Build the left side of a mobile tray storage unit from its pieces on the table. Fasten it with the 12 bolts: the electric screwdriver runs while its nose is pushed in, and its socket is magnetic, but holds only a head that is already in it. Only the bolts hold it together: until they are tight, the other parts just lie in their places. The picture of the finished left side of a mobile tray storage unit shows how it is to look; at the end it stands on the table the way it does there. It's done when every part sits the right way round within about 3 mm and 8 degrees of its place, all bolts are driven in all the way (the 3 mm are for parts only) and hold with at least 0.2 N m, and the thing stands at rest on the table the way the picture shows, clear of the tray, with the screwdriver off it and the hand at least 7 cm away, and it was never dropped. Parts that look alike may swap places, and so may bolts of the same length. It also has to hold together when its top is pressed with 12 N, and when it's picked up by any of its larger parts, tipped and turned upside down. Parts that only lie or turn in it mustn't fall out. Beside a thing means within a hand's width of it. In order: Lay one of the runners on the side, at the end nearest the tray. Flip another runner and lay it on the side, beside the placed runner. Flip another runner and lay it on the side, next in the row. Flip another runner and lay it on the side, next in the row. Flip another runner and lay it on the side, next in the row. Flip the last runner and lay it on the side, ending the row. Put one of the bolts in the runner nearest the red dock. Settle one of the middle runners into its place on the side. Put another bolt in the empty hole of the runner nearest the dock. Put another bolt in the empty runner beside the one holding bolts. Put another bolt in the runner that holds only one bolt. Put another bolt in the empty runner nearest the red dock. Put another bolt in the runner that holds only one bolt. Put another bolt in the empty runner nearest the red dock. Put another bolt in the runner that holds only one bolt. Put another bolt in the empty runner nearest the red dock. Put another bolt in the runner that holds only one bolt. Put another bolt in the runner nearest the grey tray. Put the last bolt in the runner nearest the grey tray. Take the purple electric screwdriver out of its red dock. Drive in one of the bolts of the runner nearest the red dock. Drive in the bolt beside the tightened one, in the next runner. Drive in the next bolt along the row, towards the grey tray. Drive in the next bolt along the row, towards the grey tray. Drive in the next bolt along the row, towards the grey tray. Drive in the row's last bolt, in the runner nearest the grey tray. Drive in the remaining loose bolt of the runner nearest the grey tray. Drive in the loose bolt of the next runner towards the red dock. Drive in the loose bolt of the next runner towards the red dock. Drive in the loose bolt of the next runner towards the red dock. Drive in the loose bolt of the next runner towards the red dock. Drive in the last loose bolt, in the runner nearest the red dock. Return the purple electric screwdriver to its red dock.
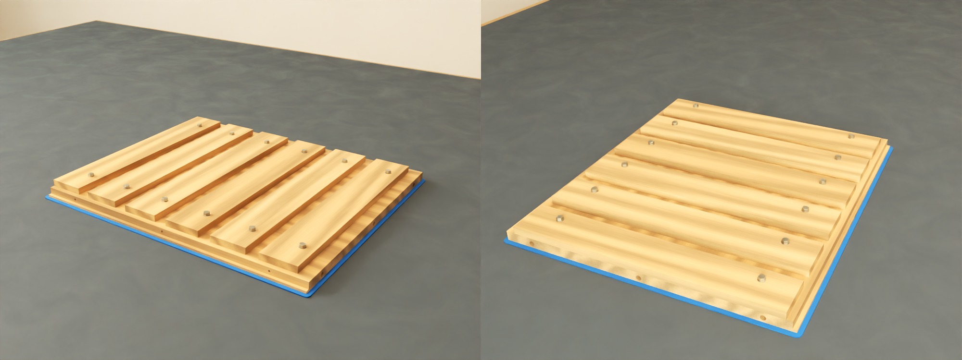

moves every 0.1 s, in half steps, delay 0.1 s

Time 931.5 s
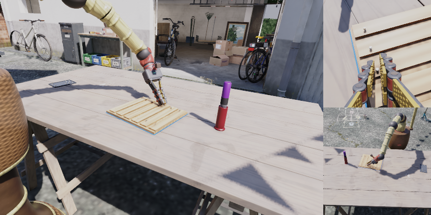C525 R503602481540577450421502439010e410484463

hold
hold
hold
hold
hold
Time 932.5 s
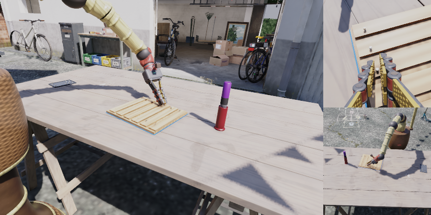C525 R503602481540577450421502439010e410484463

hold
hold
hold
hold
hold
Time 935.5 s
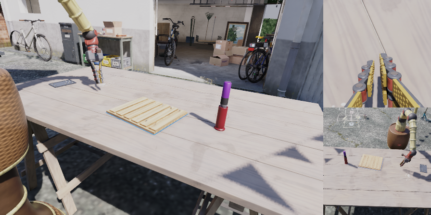C525 R406595536520594472425496434010e363457485

R406500546509498511500
R406498549508498509500
R404498550508498509500
R407498550506498511500
R410498551507496512500
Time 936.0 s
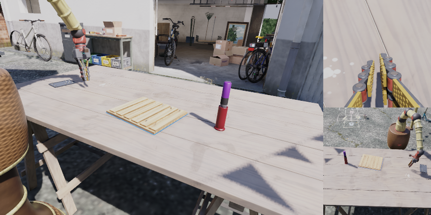C525 R378596551513597479427495432010e351457489

R411498552509496511500
R410500551508498509500
R407504548506498511500
R410508548506498508500
R422520541505500506500
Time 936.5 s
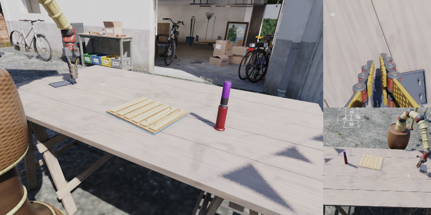C525 R354597565505599484429493430010e341460494

R438532535
R462538520
R483532511
R497516503
hold
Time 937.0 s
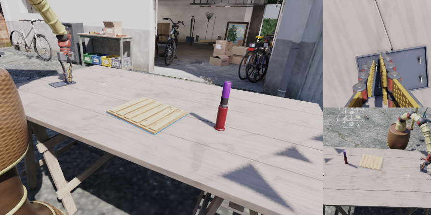C525 R342605572504599485429492430010e334470499

hold
hold
hold
hold
hold
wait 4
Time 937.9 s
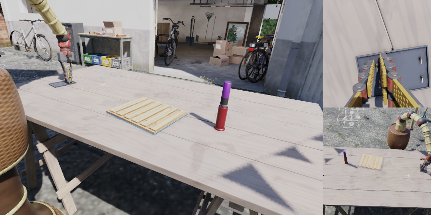C525 R342606572503599486429493430010e334470499

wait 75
R502498496
R502500496
R503500495
R503500497
R503500497
R500502497
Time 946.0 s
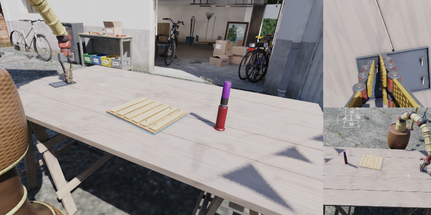C525 R342606572503599486429493430010e334471499

R499502496
R497500497
R500500497
R500500497
hold
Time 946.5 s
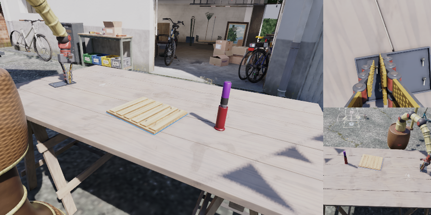C525 R342608571504599486429493430010e334472499

hold
hold
hold
hold
R500498497
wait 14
R500498497500500500497
hold
hold
hold
hold
hold
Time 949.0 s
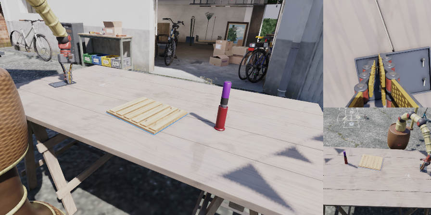C525 R342608571503599486429492430007e334472499

R500494497
R500484497
R497474500499498498500
R484472505495494491500
R469480510490492485500
R456488513487490477500
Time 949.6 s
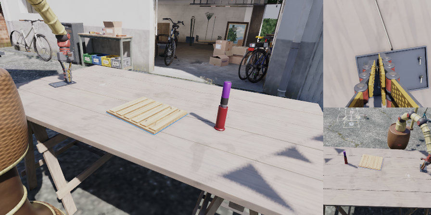C525 R341604572506599485430493429007e332470499

R453492515485488476500
R451494516484486474500
R454494517485486476500
R455496514488488476500
R460500512491490479500
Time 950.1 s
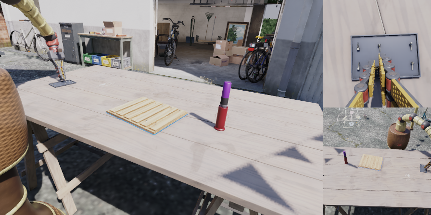C525 R328603577529592473438497422007e317484505

R473508504494492487500
R487512497496496493500
R499506496
hold
hold
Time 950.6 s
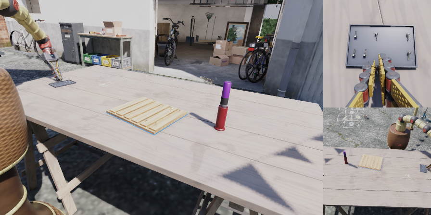C525 R322605579540587470442499419007e310496506

hold
R499496496
hold
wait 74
R502496496
R503498495
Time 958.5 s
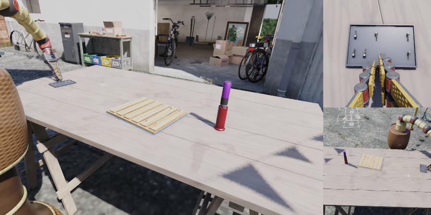C525 R322605579540587470442499419007e309495506

R503500495
R505502496
R505502496
R503500495
R502498493
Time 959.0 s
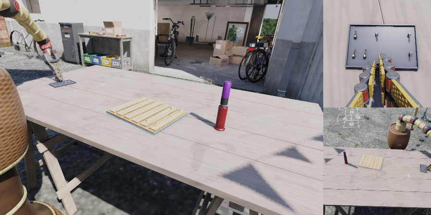C525 R323607579540587470442499419007e310496506

R501500494
R502500496
hold
hold
hold
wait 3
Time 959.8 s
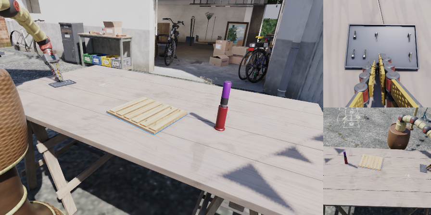C525 R323607579540587470442499419007e310496506

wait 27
R502498496500498500505
hold
hold
hold
hold
hold
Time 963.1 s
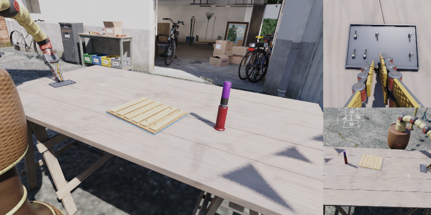C525 R323607579540587471442499418011e310496506

R501496494
R501490494
R501484494504500505500
R503486495513500515500
R506492492520500528500
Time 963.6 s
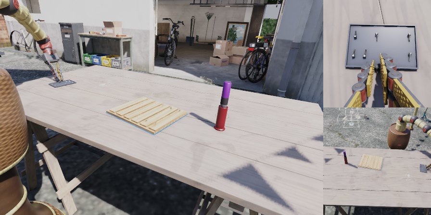C525 R323606579538588472442499418012e310494506

R510494490526500538500
R508494491528500544500
R509494492531500547500
R508496494531498544500
R506496495525498537500
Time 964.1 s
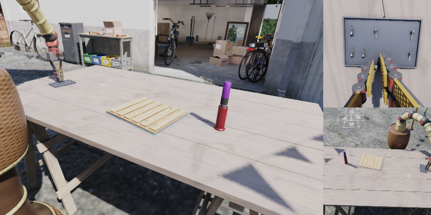C525 R324606577508599493443499418012e323470499

R505496496519500526500
R504496499510500515500
hold
hold
hold
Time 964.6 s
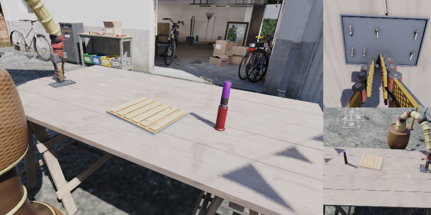C525 R326606577489599507444500417012e331464495

R500496497
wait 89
R502496496500498500500
R503498497501492502500
R503500497501488502500
R503502497501492502500
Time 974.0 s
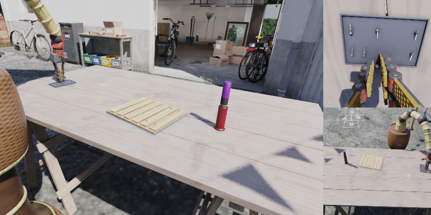C525 R326606577488599507445499417012e331464495

R502502499
R500502497
R500502497
R500502497
R500500497
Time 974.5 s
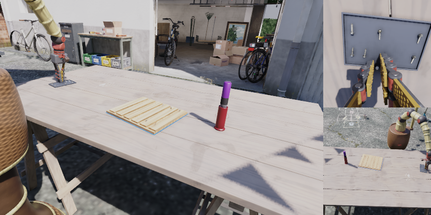C525 R326608577487599507449499414012e332466495

hold
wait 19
R497494497
R497490497
R500488497
R502488499
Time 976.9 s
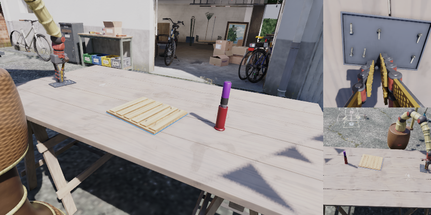C525 R326608577487599507449499414012e331465495

R502492499
R500496500
R502500499
R502500499
R502500499
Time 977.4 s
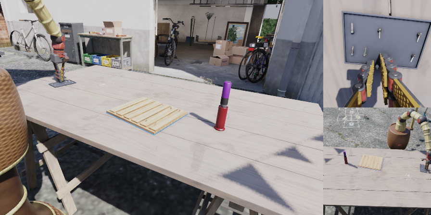C525 R326607577487599507449499414012e331465495

R502500499
R503500497
R502500496
hold
hold
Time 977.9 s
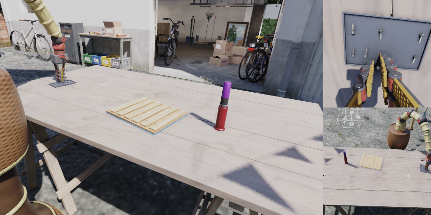C525 R326608577487599507449499414012e332466496

hold
R500498497
hold
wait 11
R500498497500498500497
hold
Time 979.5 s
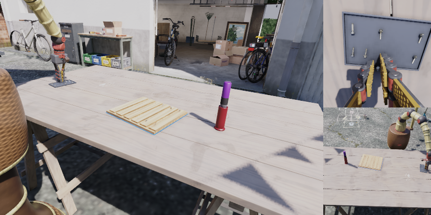C525 R326608577487599507449499414012e332466496

R500498497500500500500
hold
hold
hold
R500496497500500500495
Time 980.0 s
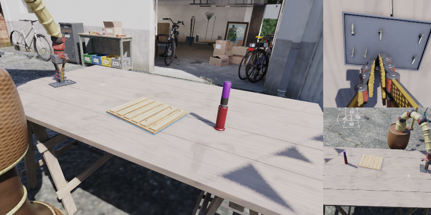C525 R326608577487599507449499414007e331466496

hold
hold
hold
hold
hold
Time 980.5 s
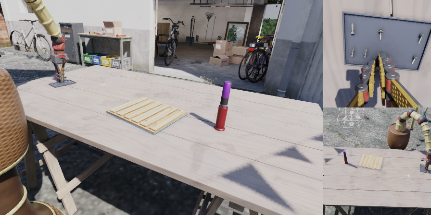C525 R326608577488599507449499414006e331466496

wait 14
R500484497
R503468495
R515454487
R529446476
R544440459499502498500
R554440446497504497500
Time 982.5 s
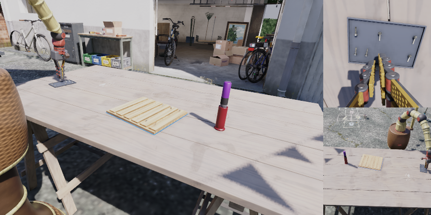C525 R329600575488599507449500414006e333459492

R562454434495512494500
R568470429492518491500
R576486425490520488500
R580496424487522487500
R580500427487524487500
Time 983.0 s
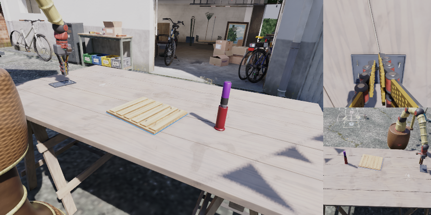C525 R346590558494600504440500420006e339445482

R581500431487524487500
R580500430487522487500
R580498430487522487500
R579500425487524487500
R579500425487524490500
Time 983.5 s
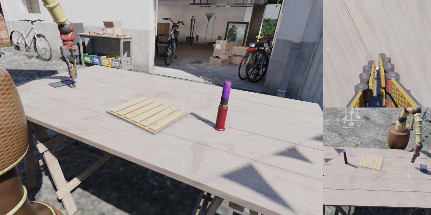C525 R364591542503600495426499433006e347442477

R582500423487524490500
R583496422484524490500
R582498423484524490500
R579498425485522491500
R577500427484522493500
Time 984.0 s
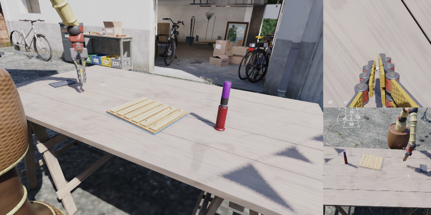C525 R385591522509598482413499451006e357441473

R577500427484524493500
R581500429484524493500
R585498430484524493500
R582494433483524495500
R579492435483522495500
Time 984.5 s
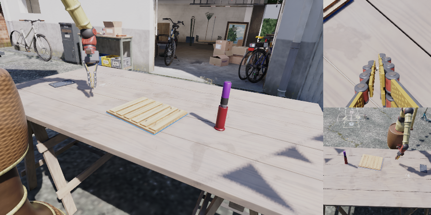C525 R408591502508594466404498473006e369444469

R579494433483522495500
R581496429483524495500
R581498426482524497500
R580498424483522498500
R580502427483522498500
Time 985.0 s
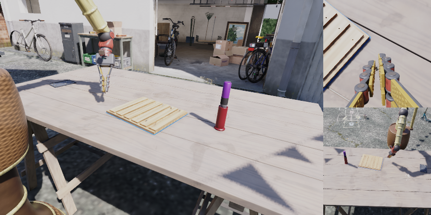C525 R429590485501587451400498495006e384449465

R580504430483522498500
R579502433483522498500
R578502431484522500500
R572504436487518500500
R558512442490512500500
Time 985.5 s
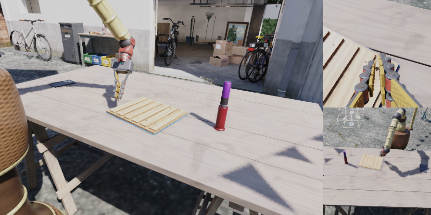C525 R451591466489580441401498516006e401461459

R548518451494506499500
R543522457496502498500
R535522467499500498500
R525520474
R514510486
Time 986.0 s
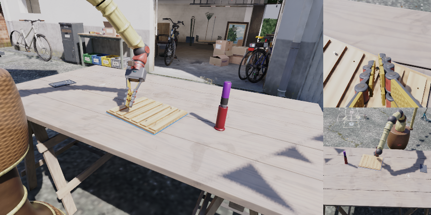C525 R464597454484576437403498523006e411471454

hold
hold
hold
hold
hold
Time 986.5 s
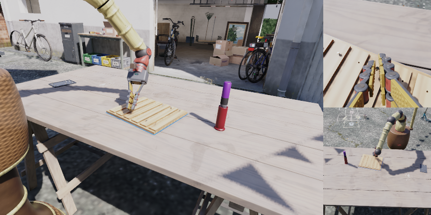C525 R466598452485576437402498522006e412473453

hold
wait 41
R503496495501500502500
R513494484501500507500
R525494474502500512500
R535496467501500514500
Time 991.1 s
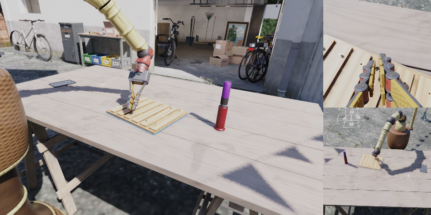C525 R468598451483576438403496522006e414474452

R533496465500500513500
R525500474500498510500
R514502486501498504500
R505504496
R500502500500500500500
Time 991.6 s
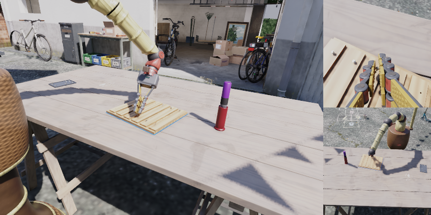C525 R476599444475575439403485521006e420480447

hold
hold
hold
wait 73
R497502500
R497506500
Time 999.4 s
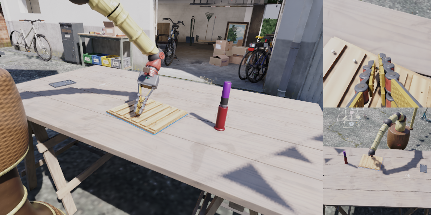C525 R476600444475575439403485521006e420481447

R497508500
hold
R497500500
R497498500
R497500500
